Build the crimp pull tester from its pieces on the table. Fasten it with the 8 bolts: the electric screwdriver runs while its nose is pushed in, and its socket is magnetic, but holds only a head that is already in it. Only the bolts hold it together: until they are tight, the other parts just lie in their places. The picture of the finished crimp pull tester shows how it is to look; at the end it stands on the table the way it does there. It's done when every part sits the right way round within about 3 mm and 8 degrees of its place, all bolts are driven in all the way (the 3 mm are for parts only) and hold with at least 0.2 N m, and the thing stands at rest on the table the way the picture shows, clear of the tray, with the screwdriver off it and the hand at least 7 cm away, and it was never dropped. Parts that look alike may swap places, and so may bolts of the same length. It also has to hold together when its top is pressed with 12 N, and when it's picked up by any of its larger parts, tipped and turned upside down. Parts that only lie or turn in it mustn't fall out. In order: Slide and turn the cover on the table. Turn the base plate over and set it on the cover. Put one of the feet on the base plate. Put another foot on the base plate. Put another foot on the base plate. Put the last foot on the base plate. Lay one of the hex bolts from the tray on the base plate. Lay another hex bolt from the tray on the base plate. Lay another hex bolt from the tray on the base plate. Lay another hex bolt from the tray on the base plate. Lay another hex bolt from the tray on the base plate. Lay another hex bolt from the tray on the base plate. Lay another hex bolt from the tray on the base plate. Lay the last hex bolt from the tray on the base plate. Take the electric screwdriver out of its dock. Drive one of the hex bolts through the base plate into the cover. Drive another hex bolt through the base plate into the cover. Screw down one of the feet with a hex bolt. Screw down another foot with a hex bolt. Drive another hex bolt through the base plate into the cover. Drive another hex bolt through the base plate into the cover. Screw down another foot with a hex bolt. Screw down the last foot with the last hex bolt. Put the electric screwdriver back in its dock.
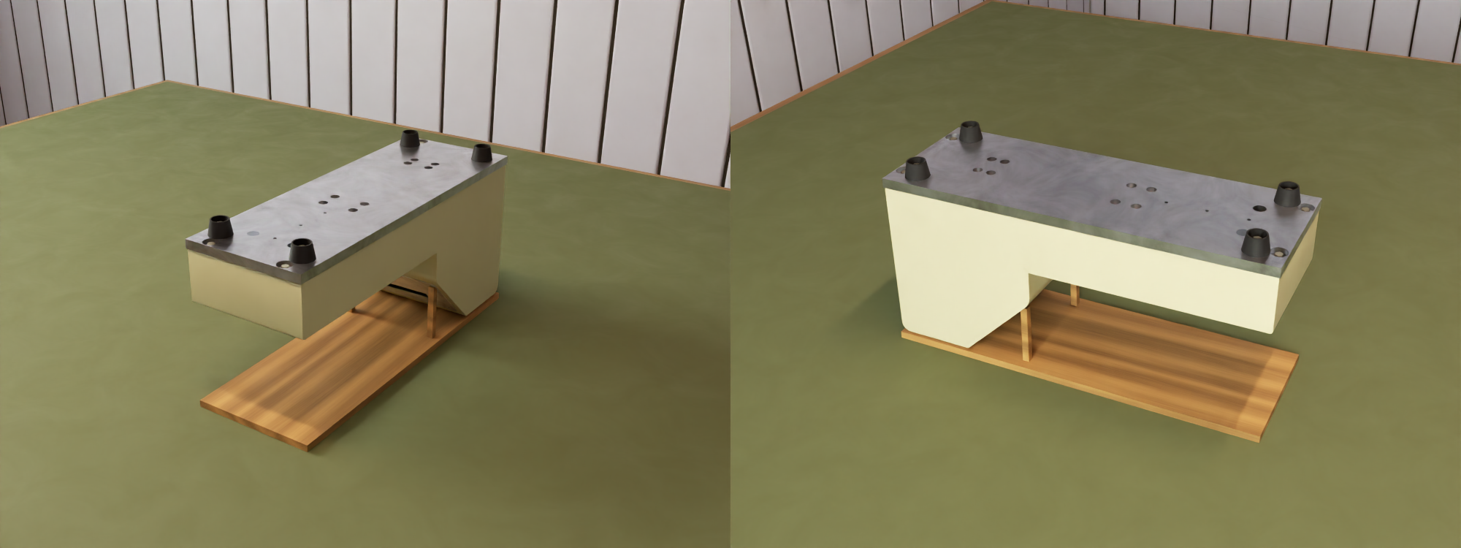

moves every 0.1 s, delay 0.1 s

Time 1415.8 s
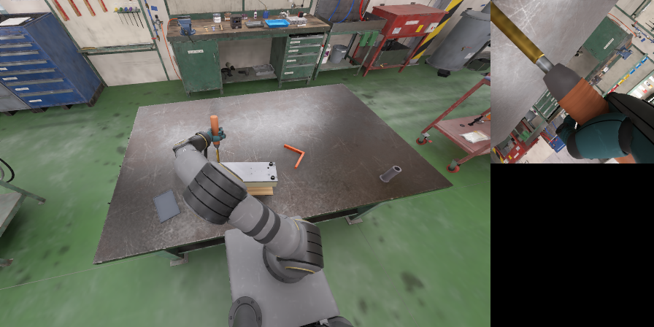C554 R480622374590516540458519589000t529554585i516530559m505530559e486568277

R499499483510500499500
R498500483510500498500t499505498
R498500483510500498500
R499500487508500498500
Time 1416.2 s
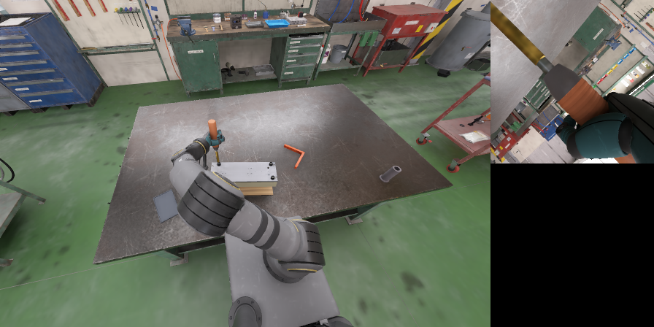C554 R480621368590510542458508590000t529555586i516530559m505530558e484569272

R500500492
Rt499502499
Rt500501499m499510488
hold
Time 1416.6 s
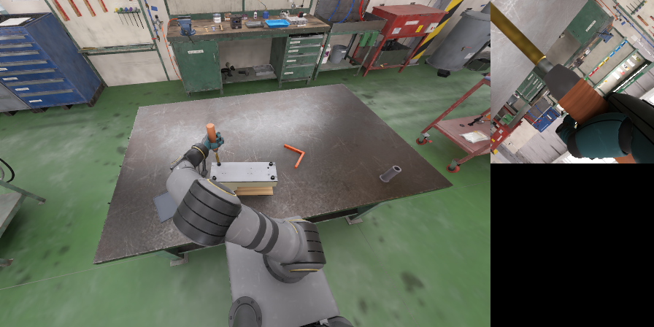C554 R479621366590507542458503591000t529554586i516530559m505530558e483569270

Rt499501499
hold
Rt499502499
hold
R501500501m501510489
Rt498503498
hold
Rt498504498
Rt499502499
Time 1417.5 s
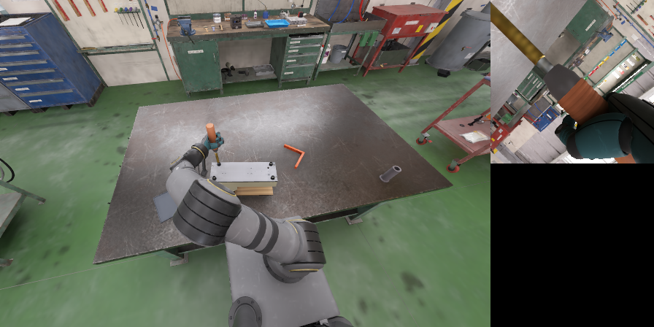C554 R479621366591507542458503591000t529554586i516530559m505529558e483569270

R501500500
Rt500501499
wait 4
Re501499504
R501496501
R501489501
